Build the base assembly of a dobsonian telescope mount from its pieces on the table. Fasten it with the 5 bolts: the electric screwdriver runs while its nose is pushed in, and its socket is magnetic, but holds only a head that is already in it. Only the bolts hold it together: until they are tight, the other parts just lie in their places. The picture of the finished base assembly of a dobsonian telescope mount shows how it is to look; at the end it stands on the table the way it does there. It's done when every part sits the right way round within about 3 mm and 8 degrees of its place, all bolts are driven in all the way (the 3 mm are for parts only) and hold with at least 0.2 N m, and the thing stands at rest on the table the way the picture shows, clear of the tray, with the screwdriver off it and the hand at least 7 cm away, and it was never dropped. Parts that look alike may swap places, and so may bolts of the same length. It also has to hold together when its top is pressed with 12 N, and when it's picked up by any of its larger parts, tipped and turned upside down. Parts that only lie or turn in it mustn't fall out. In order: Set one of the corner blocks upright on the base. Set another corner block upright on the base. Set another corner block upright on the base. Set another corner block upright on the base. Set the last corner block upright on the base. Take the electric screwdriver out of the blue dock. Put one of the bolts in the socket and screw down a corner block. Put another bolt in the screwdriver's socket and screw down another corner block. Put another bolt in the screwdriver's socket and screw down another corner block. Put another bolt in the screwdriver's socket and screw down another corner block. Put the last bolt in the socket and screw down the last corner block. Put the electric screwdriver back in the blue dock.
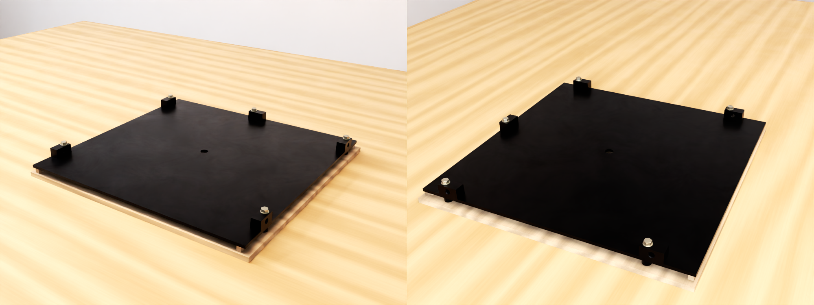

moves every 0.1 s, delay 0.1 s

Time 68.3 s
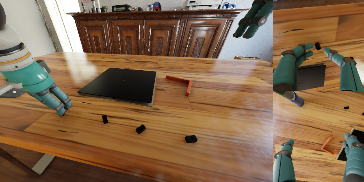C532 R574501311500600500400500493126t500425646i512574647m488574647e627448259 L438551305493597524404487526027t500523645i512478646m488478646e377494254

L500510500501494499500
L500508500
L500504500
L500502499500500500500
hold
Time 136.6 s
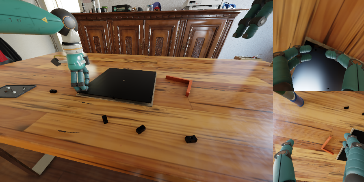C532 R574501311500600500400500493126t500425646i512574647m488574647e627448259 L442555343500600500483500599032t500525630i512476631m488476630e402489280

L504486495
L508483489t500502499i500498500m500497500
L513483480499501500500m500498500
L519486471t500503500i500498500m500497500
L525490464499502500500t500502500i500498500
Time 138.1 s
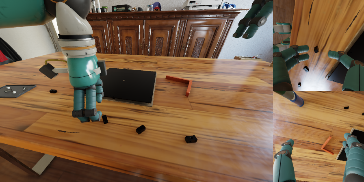C532 R574501311500600500400500493126t500425646i512574647m488574647e627448259 L471548300500600500489500599043t500531629i512471631m488470631e400493277

L500501499
hold
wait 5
Lt500502502i500498502m500498502
Lt500510510i500489510m500489510
Lt500526517i500473516m500473516
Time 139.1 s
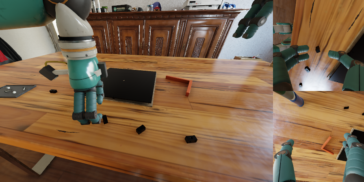C532 R574501311500600500400500493126t500425646i512574647m488574647e627448259 L472548299500600500490500599044t500531630i512470631m488470631e400493277

Lt500532514i500467513m500467513
Lt500529506i500473506m500473506
Lt500518500
Lt500511498i500490499m500490499
hold
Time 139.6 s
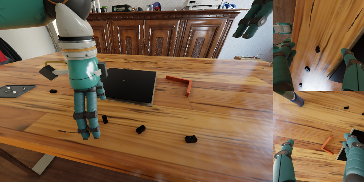C532 R574501311500600500400500493126t500425646i512574647m488574647e627448259 L472548299500600500490500599123t500571646i512431647m488431647e400493277

Lt500503500
Lt500501500
hold
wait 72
Lt500494500i500506500m500507500
L500500500500500499500t500490501i500508501m500508501
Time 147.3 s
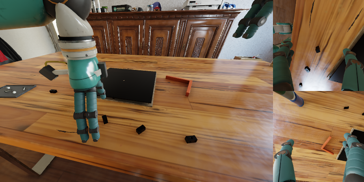C532 R574501311500600500400500493126t500425646i512574647m488574647e627448259 L472548299500600500490500599126t500575645i512426646m488426646e400493277

L500500500501500498500t500493502i500505502m500506502
L500501499502500497500t500485503i500512503m500511503
L501501499503500495500t500485503i500512503m500512503
L501501499503499494500t500478502i500518502m500517502
L500501499504499493500t500487501i500511501m500511501
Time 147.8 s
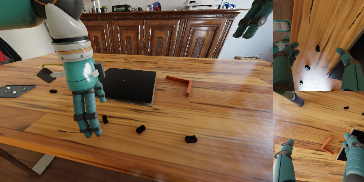C532 R574501311500600500400500493126t500425646i512574647m488574647e627448259 L472549299506600503490497599096t500555649i512442650m488442650e398494275

L500502499504500493500t500487499i500511500m500511500
L501502499504500494500t500494498i500506499m500506499
L501503499504500494500t500490497i500510498m500510498
L501504499503500494500t500487496i500512497m500513497
L500506500502499495500t500484494i500515496m500515496
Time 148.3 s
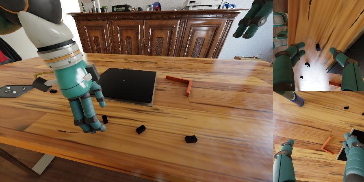C532 R574501311500600500400500493126t500425646i512574647m488574647e627448259 L473550298518598511488491599061t500537647i512458649m488458649e392496269

L500508500502499496500t500475491i500526493m500526493
L500510500t500477492i500524494m500523494
L500510499t500483494i500519495m500519495
L500507500t500490498i500512498m500512498
L500504500t500514507i500491505m500492505
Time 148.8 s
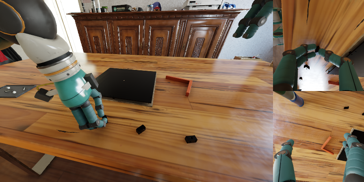C532 R574501311500600500400500493126t500425646i512574647m488574647e627448259 L473554298522597513487489599003t500508638i512488641m488487642e389499265

Lt500518508m500489505
L500503500t500520508i500489504m500489505
Lt500507502m500496501
Lt500499500m500501500
Lm500502499
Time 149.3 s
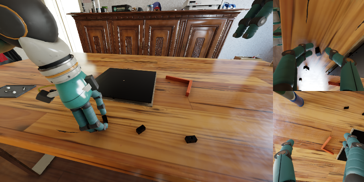C532 R574501311500600500400500493126t500425646i512574647m488574647e627448259 L473555299522597513487490599031t500526646i512479646m488476647e389500265

hold
Li500498501
hold
Lt500494500i500504500m500505500
Li500505500
Lt500494500i500505500m500505500
Lt500494500i500505500m500505500
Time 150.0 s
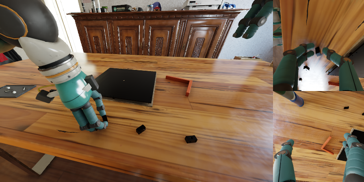C532 R574501311500600500400500493126t500425646i512574647m488574647e627448259 L473555298522597513487490599019t500518646i512482647m488482647e390500265

Lt500494500i500505500m500505500
Lt500494500i500505500m500505500
Lt500494500i500505500m500505500
Lt500494500i500505500m500505500
Lt500500499i500505500m500501500
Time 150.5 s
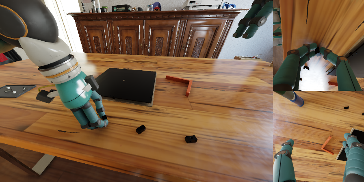C532 R574501311500600500400500493126t500425646i512574647m488574647e627448259 L473555299522597513487490599005t500511646i512489647m488487647e389500265

Li500505500
Lt500496498i500501499m500504498
Lt500492498i500502499m500506498
Lt500490497i500503498m500507497
Lm500508497
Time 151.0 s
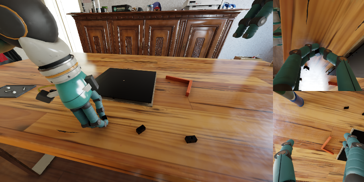C532 R574501311500600500400500493126t500425646i512574647m488574647e627448259 L473555299522597513487490599001t500509646i512494646m488487647e389500265

hold
Lt500494498
hold
hold
L500499500m500510497
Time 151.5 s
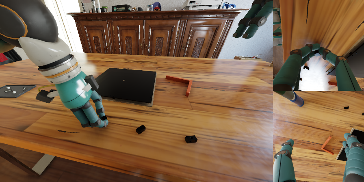C532 R574501311500600500400500493126t500425646i512574647m488574647e627448259 L473555299522597513487490599000t500508646i512496645m488487647e389500265

L500496500501502501500
L500493501504506503500
L500491502507511506500
L499489504510516511500
L498489506513521515500
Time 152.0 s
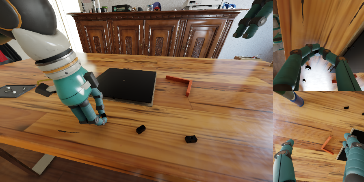C532 R574501311500600500400500493126t500425646i512574647m488574647e627448259 L473552299519597517497484599000t500508646i512496645m488487648e390498267

L498491507514526519500
L498493507514528522500
L497495507513529523500
L497498507511528525500e521484520
L497500508510527527500
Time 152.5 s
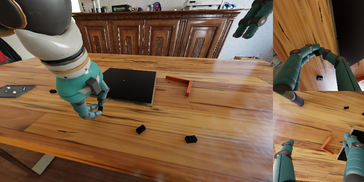C532 R574501311500600500400500493126t500425646i512574647m488574647e627448259 L471548303497593537551469580000t500508646i512496645m488487648e398491276

L498503508508526528500
L499506507507525529500m500510496e535475523
L498508506506523529500e544462526
L497508507504521529500e551461523
L497510506502517526500e549473516
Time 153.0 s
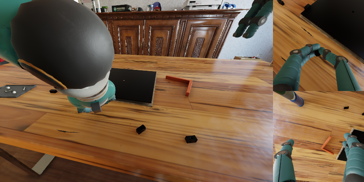C532 R574501311500600500400500493126t500425646i512574647m488574647e627448259 L469550308472575560593504537000t500508646i512496645m488487648e416478289

L497510505501513522500
L498509503500509515500
L499507501500504508500
L500505500500501503500
L500504499
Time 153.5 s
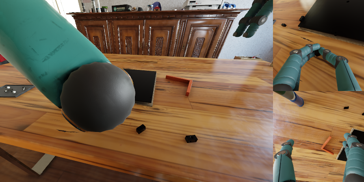C532 R574501312500600500400500493126t500425646i512574647m488574647e627447259 L467554310463564567592532520000t500508646i512496645m488487648e433472293

L500503499
hold
hold
hold
hold
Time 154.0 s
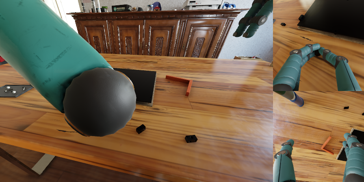C532 R574501312500600500400500493126t500425646i512574647m488574647e627447259 L467555310463564567592532520000t500508646i512496645m488487648e433473293

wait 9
Lt500495498
hold
Lt500497499m500506498
Lt500499500m500501500
Lt500501500i500499500m500499500
Lt500502500i500497500m500498500
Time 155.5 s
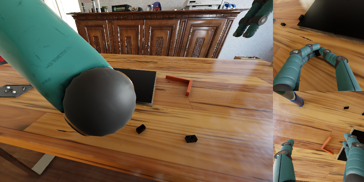C532 R574501312500600500400500493126t500425646i512574647m488574647e627447259 L467555310463564567592532520000t500509646i512496645m488486648e433473293

Lt500504499i500495500m500497499
Lt500508499i500492500m500494499
Lt500513499i500486501m500490499
Lt500510500i500487502m500494500
Lm500498500
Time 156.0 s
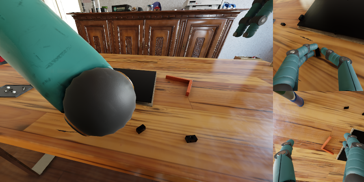C532 R574501312500600500400500493126t500425646i512574647m488574647e627447259 L467555310463564567592532520012t500515645i512490645m488482647e433473293

Lt500504501
L500499500t500504501
L500497501i500499500e504492501
L500495501500499498500t500504501i500499500
L500493500500496495500t500501500i500499500
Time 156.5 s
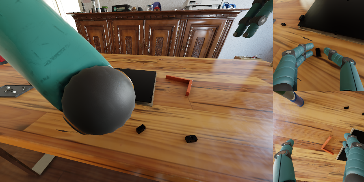C532 R574501312500600500400500493126t500425646i512574647m488574647e627447259 L467555310463564567592532520027t500523645i512479647m488478647e434471293

L500492500500491489500i500499500
L500491501501486483500i500499500e480495498
L500492502501480478500i500499500m500499500
L500494502500475474500
L499496502499472473500
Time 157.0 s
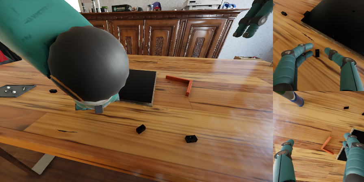C532 R574501311500600500400500493126t500425646i512574647m488574647e627447259 L468550310467573560591508541029t500524646i512478647m488478647e425469292

L499497502498470474500
L499497502498469475500i500499500e475506491
L499496502497468476500
L499496502496467478500t500501500m500499500
L499497502495465480500
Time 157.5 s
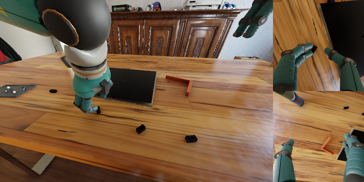C532 R574501311500600500400500493126t500425646i512574647m488574647e627447259 L468548311477588541549474583030t500524646i512477647m488477647e410473287

L500498502494466482500
L500498502494465483500
L499497502493464485500i500499500e490506493
L500497502492463487500
L500498502491465489500
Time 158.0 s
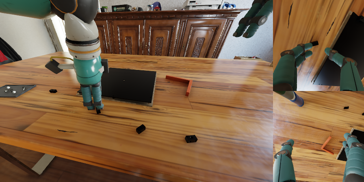C532 R574501311500600500400500493126t500425646i512574647m488574647e627447259 L467547311489598519477479595032t500525646i512476647m488476647e402478283

L499499502491469491500
L499498502493474493500
L499499501495482496500
L500500501497490498500
L501500500498496499500
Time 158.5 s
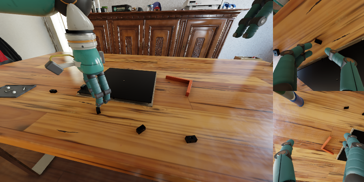C532 R574501311500600500400500493126t500425646i512574647m488574647e627448259 L467546312499600501429499570032t500525646i512476647m488476647e400482281

hold
hold
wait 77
Lt500499500i500501500
L499503500500501500500
L499507499500502500500
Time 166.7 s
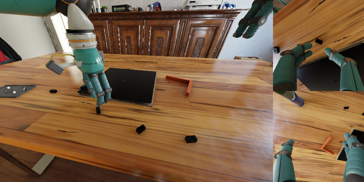C532 R574501311500600500400500493126t500425646i512574647m488574647e627448259 L468546312500600500427500568032t500525646i512476647m488476647e400482281

L499512498500503500500
L499516498500504500500
L499516499500503500500
L499514499501502500500
L499511499
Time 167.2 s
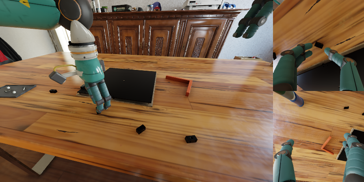C532 R574501311500600500400500493126t500425646i512574647m488574647e627448259 L467553311500600500430500572031t500524646i512476647m488476647e400485280

L500507500
L500503501
hold
Lt500499500i500501500m500502500
Lt500490500i500509500m500510500
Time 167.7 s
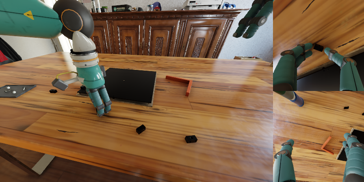C532 R574501311500600500400500493126t500425646i512574647m488574647e627448259 L467556311500600500431500572031t500524646i512476647m488476647e400487279

Lt500497499i500502499m500503499
Lt500494498i500505499m500505498
Lt500494498i500505499m500505498
hold
Li500505499
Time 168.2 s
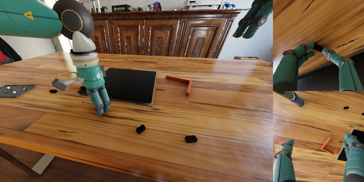C532 R574501311500600500400500493126t500425646i512574647m488574647e627448259 L467556311500600500431500572017t500517645i512481647m488484645e400487279

Lt500497499i500506498
hold
hold
hold
hold
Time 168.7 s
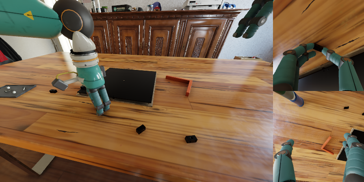C532 R574501311500600500400500493126t500425646i512574647m488574647e627448259 L467556311500600500431500572016t500517645i512481646m488486645e400487279

hold
hold
hold
hold
hold
hold
hold
hold
hold
hold
hold
hold
hold
hold
hold
hold
hold
hold
hold
hold
hold
hold
hold
hold
hold
hold
hold
hold
hold
hold
hold
hold
hold
hold
hold
hold
hold
hold
hold
Li500506498
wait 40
L500498500
L500496500
L500491500500501500500
L500486501500503500500
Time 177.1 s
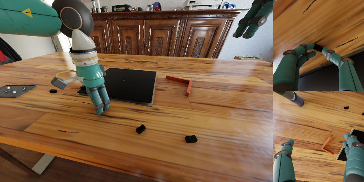C532 R574501311500600500400500493126t500425646i512574647m488574647e627448259 L467555311500600500431500572016t500517645i512481646m488486645e400486279

L501484502500508500500
L501484503499514500500
L502486505500523500500e503486506
L504490507500531500500
L505494509500536500500
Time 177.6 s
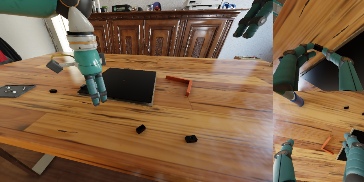C532 R574501312500600500400500493126t500425646i512574647m488574647e627448259 L468547313500600500454500589016t500517645i512481646m488486645e400481281

L505496509500540500500
L505497509500541500500
L506498509500541500500
L506497510500541500500
L505498510501541500500
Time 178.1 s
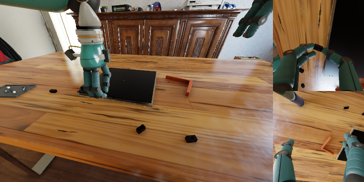C532 R574501312500600500400500493126t500425646i512574647m488574647e627447259 L471545318500600500528500596016t500517645i512481646m488486645e404477284

L505499509501541500500
L506499509500541500500
L505500509500539500500
L505501509500539500500
L504502508500534500500
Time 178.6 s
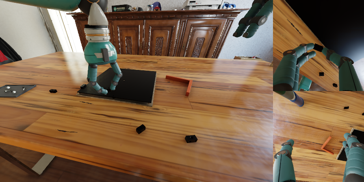C532 R574501312500600500400500493126t500425646i512574647m488574647e627447259 L473544323500600500583500556016t500517645i512481646m488486645e409475286

L503503506501526500500
L502504504501517500500
L501503502500510500500
L501502501500505500500
hold
